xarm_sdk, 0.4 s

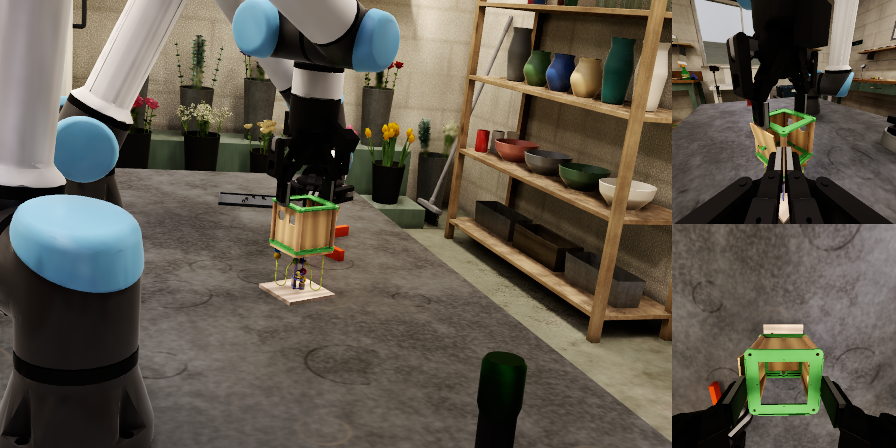R 385 -23 161, -1 0 -100, -93 -37 1, 74. L 420 58 131, -39 -92 -9, -92 39 0, 2. Camera 67 -1169 439, 30 92 -26, 95 -28 10
right.set_servo_cartesian([385.5, -23.0, 160.5, 179.4, 0.4, -68.6])
right.set_gripper_position(735)
left.set_servo_cartesian([420.0, 57.6, 130.9, 177.4, -84.8, -110.3])
left.set_gripper_position(20)

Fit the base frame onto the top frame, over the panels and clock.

right.set_servo_cartesian([385.2, -22.9, 159.5, 179.2, 0.4, -43.1])
right.set_gripper_position(641)
left.set_gripper_position(60)
